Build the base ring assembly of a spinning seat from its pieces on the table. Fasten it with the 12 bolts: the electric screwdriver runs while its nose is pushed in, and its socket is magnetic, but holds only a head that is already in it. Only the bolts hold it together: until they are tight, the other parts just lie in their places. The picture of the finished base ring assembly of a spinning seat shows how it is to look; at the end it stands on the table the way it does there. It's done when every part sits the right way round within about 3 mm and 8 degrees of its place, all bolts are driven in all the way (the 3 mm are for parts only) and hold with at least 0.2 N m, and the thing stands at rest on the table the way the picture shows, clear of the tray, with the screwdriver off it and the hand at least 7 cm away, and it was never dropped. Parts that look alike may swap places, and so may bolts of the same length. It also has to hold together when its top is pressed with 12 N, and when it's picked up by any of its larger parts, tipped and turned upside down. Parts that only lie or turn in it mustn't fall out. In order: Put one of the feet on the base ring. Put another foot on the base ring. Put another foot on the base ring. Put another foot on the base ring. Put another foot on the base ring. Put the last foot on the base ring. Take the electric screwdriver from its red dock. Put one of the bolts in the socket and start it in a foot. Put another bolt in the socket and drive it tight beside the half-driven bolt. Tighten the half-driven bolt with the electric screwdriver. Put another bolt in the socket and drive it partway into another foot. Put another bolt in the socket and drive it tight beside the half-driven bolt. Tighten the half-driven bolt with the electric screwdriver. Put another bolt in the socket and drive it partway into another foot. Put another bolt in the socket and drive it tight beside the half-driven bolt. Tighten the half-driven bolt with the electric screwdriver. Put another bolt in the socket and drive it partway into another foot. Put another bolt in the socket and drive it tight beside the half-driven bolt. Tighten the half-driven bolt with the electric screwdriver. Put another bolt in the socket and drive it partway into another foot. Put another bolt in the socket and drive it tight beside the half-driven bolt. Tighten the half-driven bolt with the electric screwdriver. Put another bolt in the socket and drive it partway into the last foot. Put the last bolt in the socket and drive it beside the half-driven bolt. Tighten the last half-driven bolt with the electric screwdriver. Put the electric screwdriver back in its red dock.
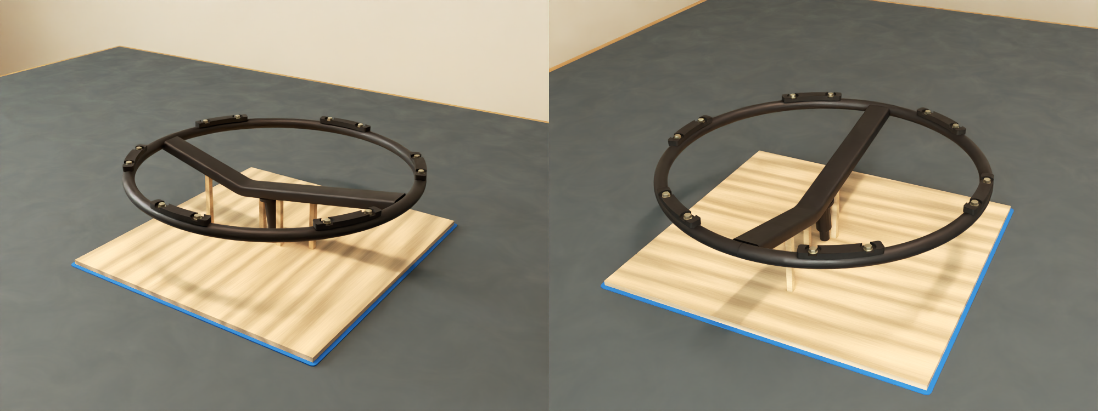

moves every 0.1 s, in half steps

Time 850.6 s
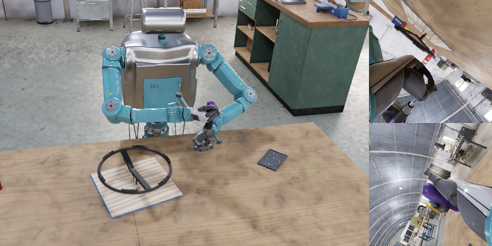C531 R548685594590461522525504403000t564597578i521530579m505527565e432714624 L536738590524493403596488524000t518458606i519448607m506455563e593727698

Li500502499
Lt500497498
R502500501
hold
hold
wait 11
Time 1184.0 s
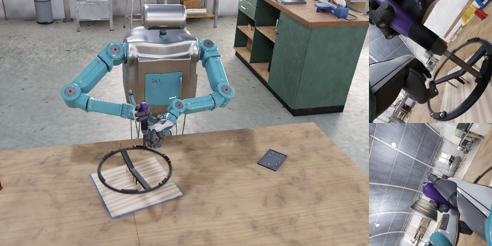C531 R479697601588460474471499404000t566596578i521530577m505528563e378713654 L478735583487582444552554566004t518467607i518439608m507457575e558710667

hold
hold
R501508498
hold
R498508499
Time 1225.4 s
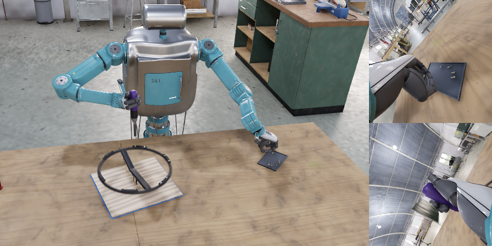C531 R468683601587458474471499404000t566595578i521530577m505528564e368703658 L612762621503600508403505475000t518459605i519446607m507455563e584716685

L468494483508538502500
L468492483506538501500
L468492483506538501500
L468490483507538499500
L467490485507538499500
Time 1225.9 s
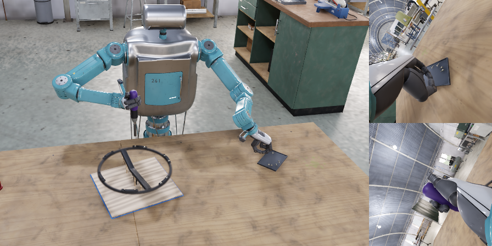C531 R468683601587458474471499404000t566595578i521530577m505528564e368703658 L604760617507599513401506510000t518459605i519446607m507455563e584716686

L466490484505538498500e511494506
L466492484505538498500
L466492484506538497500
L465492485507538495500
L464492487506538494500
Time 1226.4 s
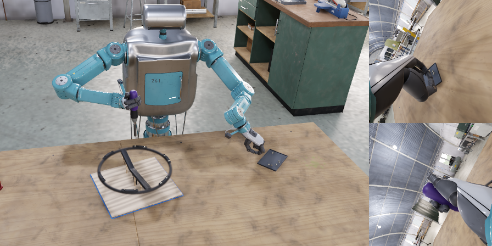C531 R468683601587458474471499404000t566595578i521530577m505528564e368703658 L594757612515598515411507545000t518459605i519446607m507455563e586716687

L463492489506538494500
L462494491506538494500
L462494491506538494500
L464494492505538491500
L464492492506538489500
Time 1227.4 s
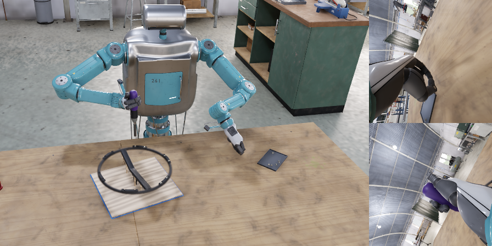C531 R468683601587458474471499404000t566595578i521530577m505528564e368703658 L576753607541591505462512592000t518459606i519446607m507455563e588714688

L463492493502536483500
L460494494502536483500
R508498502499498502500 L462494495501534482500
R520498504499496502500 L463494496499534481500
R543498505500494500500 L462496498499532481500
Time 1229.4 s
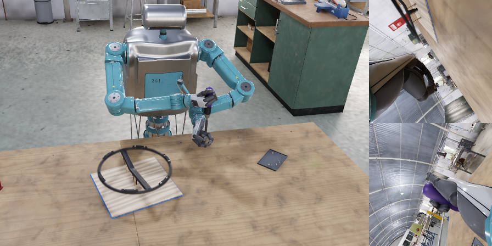C531 R550681617590459516517499401000t566595578i521530577m505528563e434711638 L542742606572520434567499574000t518459606i519446607m507455563e587712685

R560506512499490502500 L479488514488512468500
R536510508501492503500 L483490514490510472500
R513512505 L487492511492506477500
R498512504 L492494507494504485500
R495508502 L496498503497502494500
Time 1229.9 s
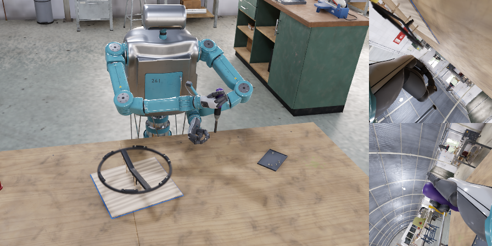C531 R559683620589460522523499403000t566595578i521530577m505528563e442712640 L537739609569498428572489569000t518459606i519446607m507455563e585713684

L499500502
hold
hold
hold
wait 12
R489498494
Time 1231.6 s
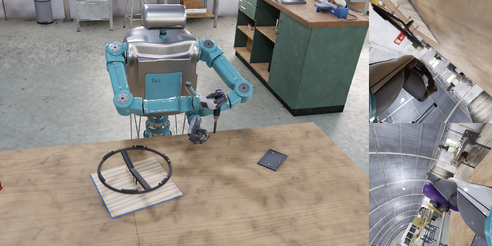C531 R558683620589460522523499403000t566595578i521530577m505528563e441713640 L537739609569497427572489569000t518459606i519446607m507455563e585713684

R474496486
R459500475e462500491
R452506472e454504493
R462512477e464508499
R479516489e480512503
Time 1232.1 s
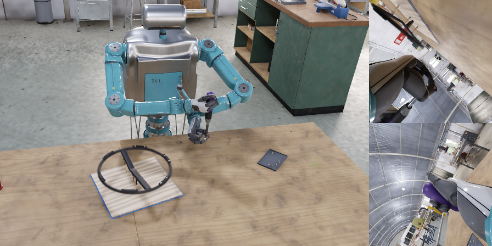C531 R549685614589460521523499403000t566595578i521530577m505528563e432714639 L537739609569497427572489569000t518459606i519446607m507455563e585713684

R493512496e494508503 Le500494496
L500498500
hold
hold
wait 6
Li500503499
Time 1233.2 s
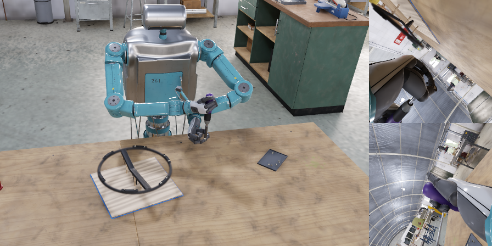C531 R548686614589460521523499403000t566595578i521530577m505528563e431715640 L537739609569497427572489569000t518459606i519446607m507455563e585712683

hold
hold
Lt501496498
Li501504498
R500500500
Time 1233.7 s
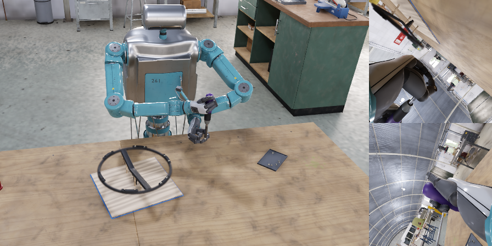C531 R548686614589460521523499403000t566595578i521530577m505528563e431715640 L537739609569497427572489569000t519459606i519447607m507455563e585712683

R500502500 Lt500496498
R501504503
R501508503
R502512501e503506504
R502516501
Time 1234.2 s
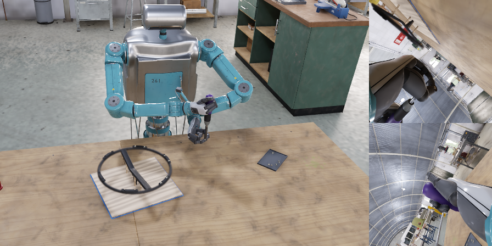C531 R548688614589460522523499403000t566595578i521530577m505528563e432716640 L537739609569497427572489569000t518459606i519447608m507455563e585712684

R502518501500500500500
R502518501e503510506
R502516501
R502506501
R499496502
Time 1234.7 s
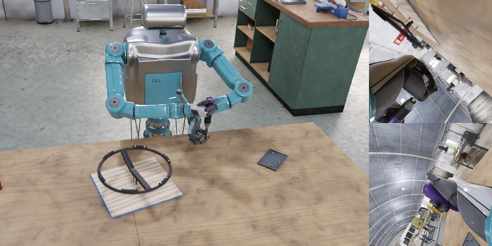C531 R549690614589461522523499403000t567595578i521530577m505528563e432717641 L537740609569497427572488569000t519459606i520447608m507455563e585712684

R497490501
R496490500
R496488500
R497486501
R500486500
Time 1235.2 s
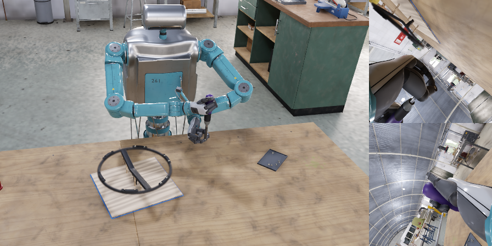C531 R548687614589460522523499403000t566595578i521530577m505528563e431716640 L537738609569496427572489569000t519459606i519447608m507455563e585712683

R500486500
hold
hold
hold
hold
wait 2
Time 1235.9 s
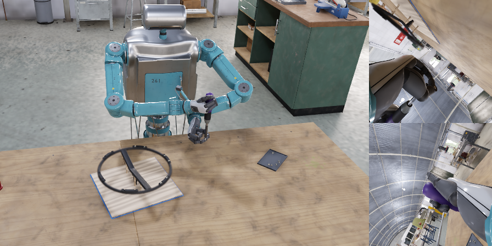C531 R548686614589460521523499403000t566595578i521530577m505528563e431715640 L537739609569497427572489569000t519459606i519447608m507455563e585712683

L500500500500504500500
R501500498 L502500501498518499500
R502502496 L504500500496530498500
R501502498 L504500502498534499500
L502498501498536499500
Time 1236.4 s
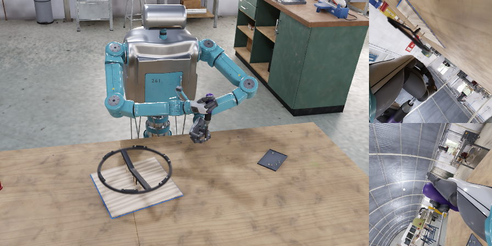C531 R548686614589460521523499403000t566595578i521530577m505528563e432715640 L537739609552495415585489552000t518459606i519447608m507455563e592708688

R497500501 L502500501498536499500
L502500501496536498500e534470525
R500502500 L502500501496536498500
L502500501499532497500
L502502501501518498500
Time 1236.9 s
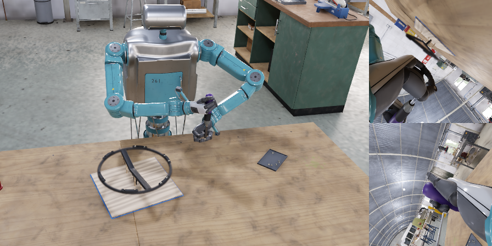C531 R548687614589460521523499403000t566595578i521530577m505528563e431716640 L536739609524493403596488525000t518459606i519447608m507455563e600702695

hold
hold
hold
R502500501
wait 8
R500500500
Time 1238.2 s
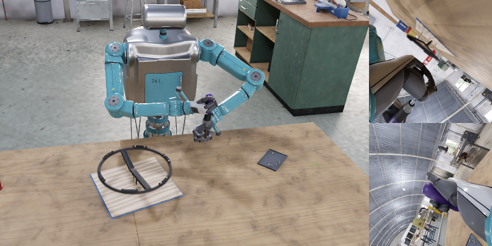C531 R548687614589460521523499403000t566595578i521530577m505528563e432716640 L536739609523493403596488524000t518459606i519447608m507455563e601701696

R500504500
R500510500
R502514501
R503516499
R503516499
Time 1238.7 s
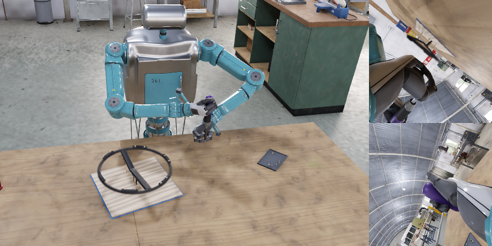C531 R548689614589460522523499403000t567595578i521530577m505528563e432718641 L536739609523493403596488524000t519459606i519447608m507455563e601701696

R502516501
R500508500
R497498501
R497492501
R496488500
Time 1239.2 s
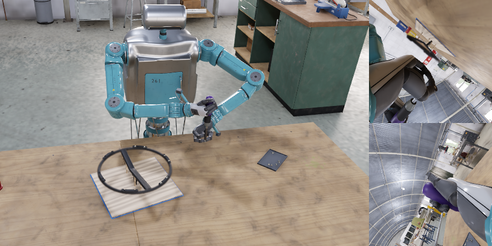C531 R549689614589461522523499403000t567595578i521530577m505528563e432717641 L536739609523493403596488524000t519459606i519447608m507455563e601701696

R496488498
R498486499 L502500501
R500484500
R501484503
R499488502
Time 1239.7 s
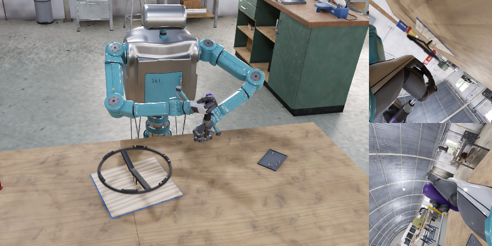C531 R548686613589460521523499403000t566595578i521530577m505528563e432716640 L536739609523493403596488524000t519459606i519447608m507455563e601701696

hold
L500502500
hold
hold
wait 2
L500500500500490500500
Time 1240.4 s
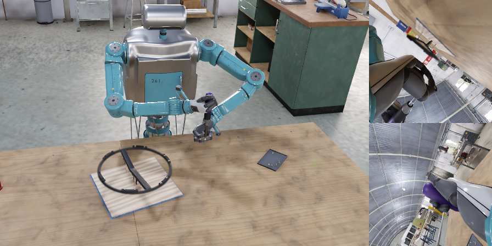C531 R548685614589460521523499403000t566595578i521530577m505528563e431715640 L536739609523493403596488524000t519459606i519447608m507455563e601701696

R500502500 L498500499500476500500
R500504500 L496500500500468500500
R500506500e500500500 L497500501500464500500
R500504500 L500500500500474500500
L499500502500488500500
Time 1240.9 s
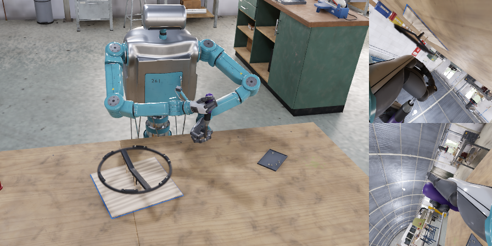C531 R548686614589459521523499403000t566595578i521530577m505528563e431716640 L537739609546493412588488547000t518459606i519447608m507455563e595707690

hold
hold
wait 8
R502500501
R504502500
R504504500
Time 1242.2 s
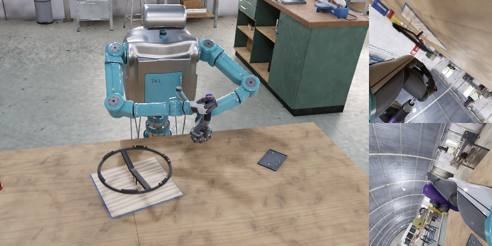C531 R548687614589460521523499403000t566595578i521530577m505528563e432716640 L537739609548493412587488548000t518459606i519447608m507455563e595707690

R504508502
R502514501 L500500500
R502516501
R503516499
R502516501
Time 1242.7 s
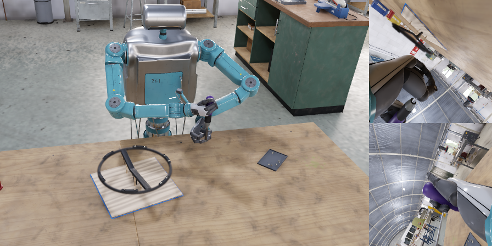C531 R549690614589460522523499403000t567595578i521530577m505528563e432718641 L537739609548493412587488548000t520459606i519447608m507455563e595707690

R501514503
R499504502
R497496501 Lt498497498
R496490500
R496488500 Lt498496498i500503499
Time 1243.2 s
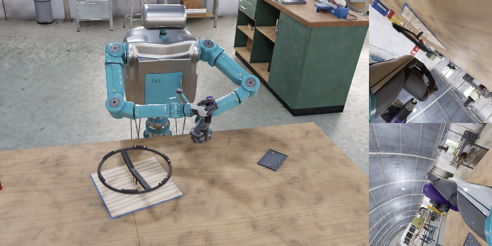C531 R549689614589460522523499403000t567595578i521530577m505528563e432718641 L537739609548493412587488548000t520459606i520447607m507455563e594707690

R497486501 Lt498497498i500502499m500500501
R500484500 Lt499497498
R500482500 Lm500500502
R500486500
R500492500
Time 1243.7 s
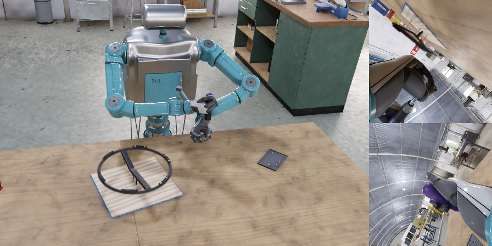C531 R548686614589460522523499403000t567595578i521530577m505528563e432716640 L537739609548493412587488548000t518458605i519447607m507455564e595707690

L500502500i500503499
Lt500497499m500500499
L500498500
Li501504498
Lm500500499
hold
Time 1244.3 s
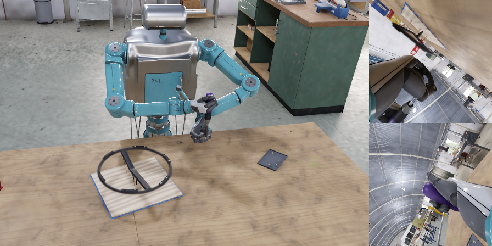C531 R548686614589460521523499403000t567595578i521530577m505528563e432716640 L537739609548493412587488548000t518459606i519448608m507455563e595707690

Lt500496498
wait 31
L499502502
L499504502
L497506505
L492510514
